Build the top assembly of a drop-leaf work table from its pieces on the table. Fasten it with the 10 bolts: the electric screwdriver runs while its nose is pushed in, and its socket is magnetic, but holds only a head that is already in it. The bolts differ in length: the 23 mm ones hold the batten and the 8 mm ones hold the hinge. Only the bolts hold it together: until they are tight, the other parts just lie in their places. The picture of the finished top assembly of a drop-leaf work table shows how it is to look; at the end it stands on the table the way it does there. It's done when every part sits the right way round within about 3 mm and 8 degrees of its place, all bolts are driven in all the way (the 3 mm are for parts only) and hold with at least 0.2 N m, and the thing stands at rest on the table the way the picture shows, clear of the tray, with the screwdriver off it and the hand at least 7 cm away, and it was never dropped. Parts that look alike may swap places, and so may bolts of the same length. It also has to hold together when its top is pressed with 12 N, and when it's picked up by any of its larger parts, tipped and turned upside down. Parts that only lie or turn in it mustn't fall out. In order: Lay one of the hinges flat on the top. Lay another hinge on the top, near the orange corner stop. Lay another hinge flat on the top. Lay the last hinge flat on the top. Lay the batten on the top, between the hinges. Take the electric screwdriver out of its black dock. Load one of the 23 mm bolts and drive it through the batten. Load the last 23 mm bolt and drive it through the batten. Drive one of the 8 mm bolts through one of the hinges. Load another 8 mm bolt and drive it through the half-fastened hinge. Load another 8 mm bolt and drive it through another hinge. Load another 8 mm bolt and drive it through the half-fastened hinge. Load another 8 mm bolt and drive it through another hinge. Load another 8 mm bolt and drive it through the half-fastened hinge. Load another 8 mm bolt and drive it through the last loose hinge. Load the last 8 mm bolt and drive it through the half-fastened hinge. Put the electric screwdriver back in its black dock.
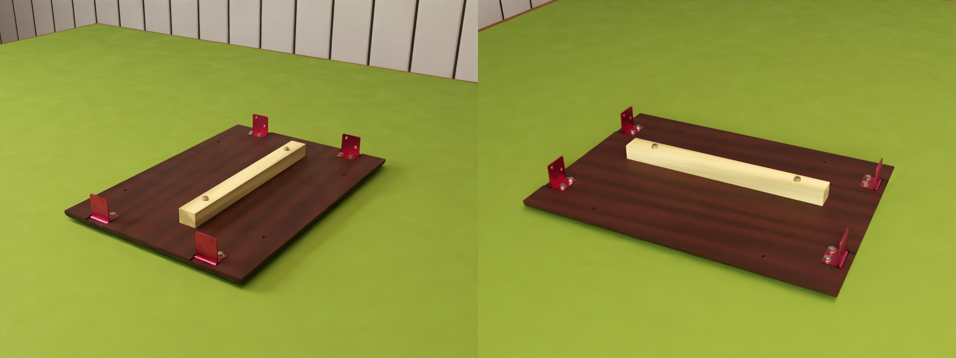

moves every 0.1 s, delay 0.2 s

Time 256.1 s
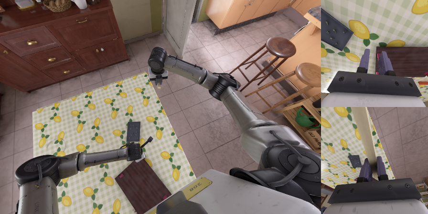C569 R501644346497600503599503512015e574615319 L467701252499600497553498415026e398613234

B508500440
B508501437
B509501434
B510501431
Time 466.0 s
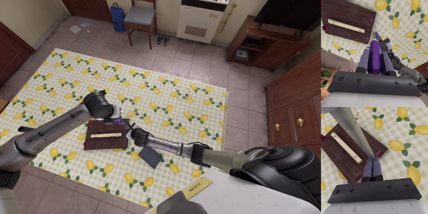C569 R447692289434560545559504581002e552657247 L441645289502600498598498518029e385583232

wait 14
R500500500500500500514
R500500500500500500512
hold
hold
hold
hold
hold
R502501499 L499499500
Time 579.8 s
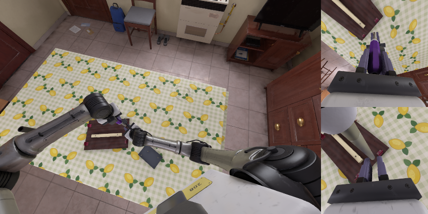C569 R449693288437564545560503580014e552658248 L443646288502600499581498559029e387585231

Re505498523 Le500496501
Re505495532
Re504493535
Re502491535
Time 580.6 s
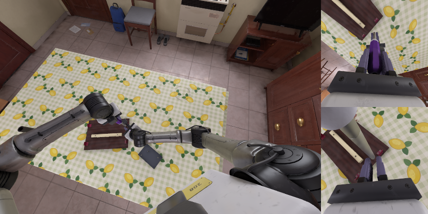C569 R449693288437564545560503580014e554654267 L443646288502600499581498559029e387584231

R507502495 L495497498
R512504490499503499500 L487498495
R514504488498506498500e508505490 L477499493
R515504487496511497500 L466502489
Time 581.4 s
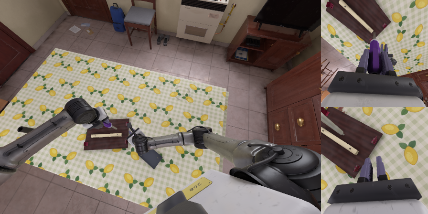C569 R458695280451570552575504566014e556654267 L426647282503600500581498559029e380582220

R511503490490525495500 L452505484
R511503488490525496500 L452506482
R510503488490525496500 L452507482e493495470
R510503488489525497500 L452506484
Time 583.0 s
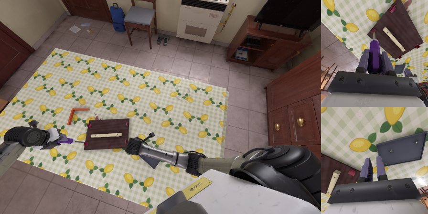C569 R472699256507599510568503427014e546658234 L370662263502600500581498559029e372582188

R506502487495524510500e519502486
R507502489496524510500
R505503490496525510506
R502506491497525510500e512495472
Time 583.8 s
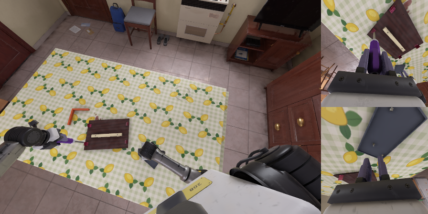C569 R474702247480598502498502400020e557656212 L370662263502600500581498559029e372582188

R499508501500505503505
hold
hold
R499500500
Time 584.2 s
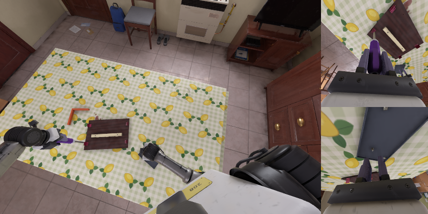C569 R474707248474596505486501401020e560656210 L370662263502600500581498559029e372582188

hold
hold
hold
hold
R500500500500500500503
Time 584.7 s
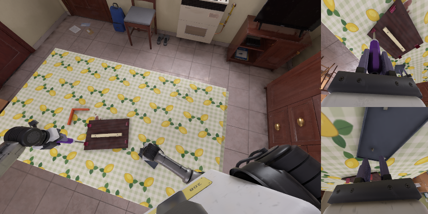C569 R474707247474596505486501401025e559656210 L370662263502600500581498559029e372582188

hold
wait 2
R500500501500500500494
hold
hold
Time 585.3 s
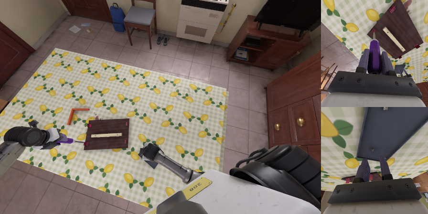C569 R474707247474596505486501401028e559656210 L370662263502600500581498559029e372582188

R500500500500500500504
hold
hold
hold
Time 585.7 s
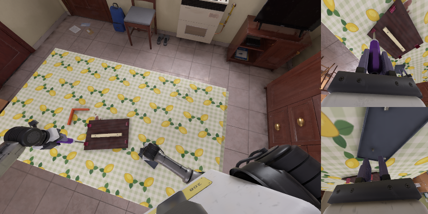C569 R474707248474596505486501401022e560656210 L370662263502600500581498559029e372582188

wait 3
L500501500
L500504500
L501509501e501501504
L501514501
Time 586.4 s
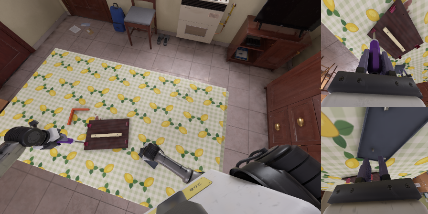C569 R474707248474596505486501401022e560656210 L370662263502600500581498559029e372582188

L501514500
L501512500
L500507500
R499499500 L500503500
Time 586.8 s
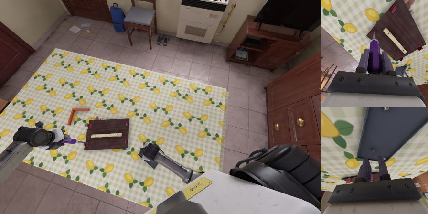C569 R472706249474597505487501401022e558654211 L368668263502600500580498559029e371583190

L499501500
hold
L500500500
L500500500
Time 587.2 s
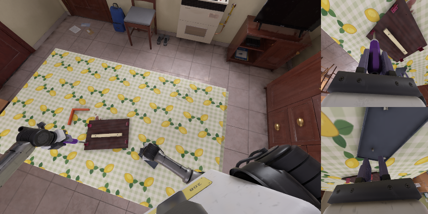C569 R472706248474596505487501401022e558654211 L368670263502600500580498559029e371585190

L500501500
L500501501
L500501501
L499501500
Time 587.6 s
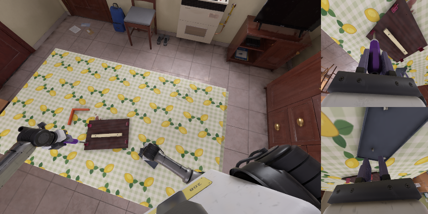C569 R472706248474596505487501401022e558654211 L368670263502600500580498559029e371585190

L499501500
hold
L500499500
hold
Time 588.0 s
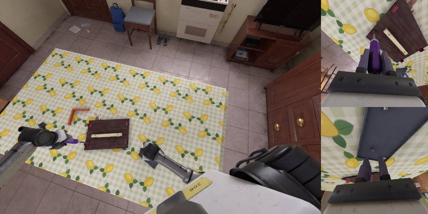C569 R472706248474596505487501401022e558654211 L368671263502600500580498559029e371585191

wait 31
R500500500500500500487
R499501500
R499503500 L500500501
R499506500 L500501501
R499508500e500503504 L500502500
R499508500 L500503500
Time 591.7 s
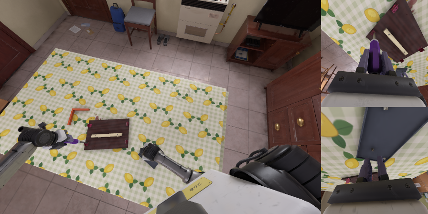C569 R472707248474596505487501401013e558654211 L368671263502600500580498559029e371585191

R499508500 L501505500
R500507499
R500504500 L500504499
R500502500
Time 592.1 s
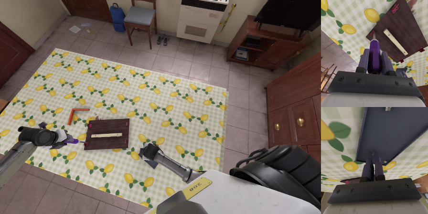C569 R473711248474596505486501401007e559656211 L370673263502600499581498559029e373587191

R500502500
R501502500
R501502500
hold
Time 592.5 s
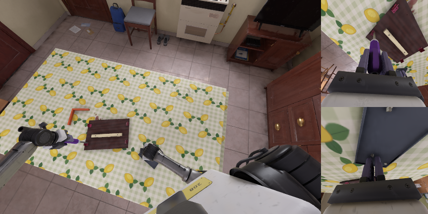C569 R473713247474596505486501401007e559656211 L370673263503600500581498559029e373587191

R500501500
R500501500 L501504499
R500501500
R501502500
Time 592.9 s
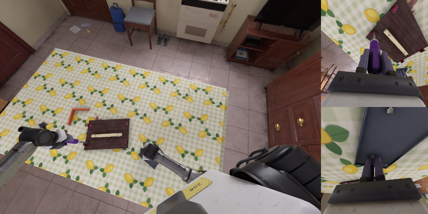C569 R473713248474596505486501401007e559656211 L370673263503600499581498559029e373587191

L501504499
R501502500500500500493
hold
hold
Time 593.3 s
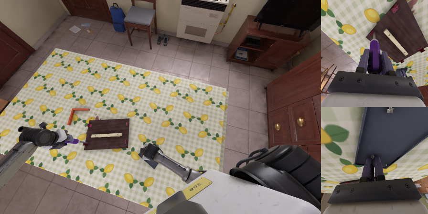C569 R473714248474596505486501401007e559656211 L370673263502600499581498559029e373587191

hold
R501502499
L502504500
hold
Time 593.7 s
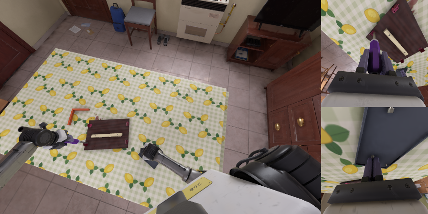C569 R473714248474597505486501401002e559656211 L370673263502600499581498559029e373587191

L501504499
hold
hold
hold
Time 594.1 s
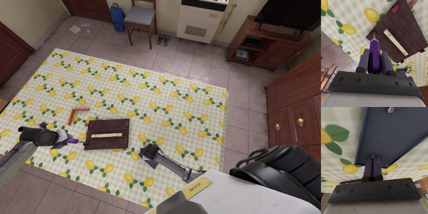C569 R473713248474596505486501401002e559656211 L370673263502600499581499559029e373587191

hold
L501505500
L501505499
hold
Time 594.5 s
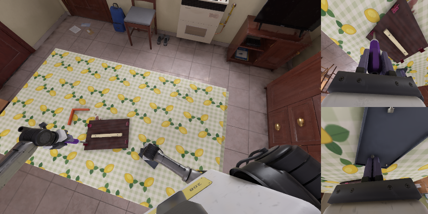C569 R473714248474596505486502401002e559656211 L370673263502600499581498559029e373587191

hold
hold
hold
hold
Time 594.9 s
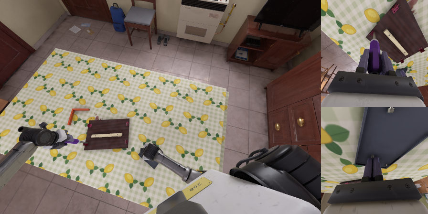C569 R473714248474596505486502401002e559656211 L370673263503600499581498559029e373587191

L501505499
hold
hold
hold
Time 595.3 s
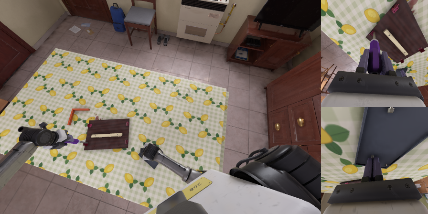C569 R473714248474596505486502401002e559656211 L370673263503600499581498559029e373587191

L501506499
hold
hold
hold
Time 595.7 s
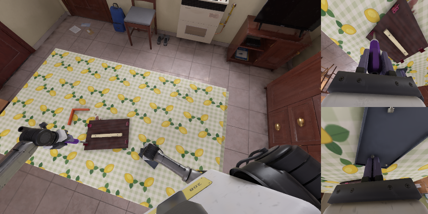C569 R473714248474596505486502401002e559656211 L370673263503600499581498559029e373587191

hold
hold
hold
hold
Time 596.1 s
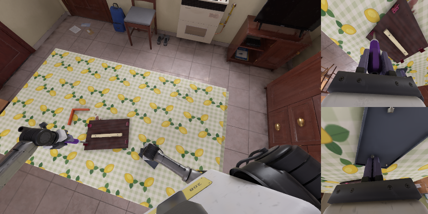C569 R473714248474597505486501401002e559656211 L370673263503600499581498559029e373587191

hold
hold
hold
hold
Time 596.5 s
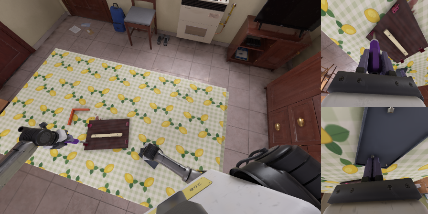C569 R473714248474597505486502401002e559656211 L370673263503600499581498559029e373587191

hold
hold
hold
hold
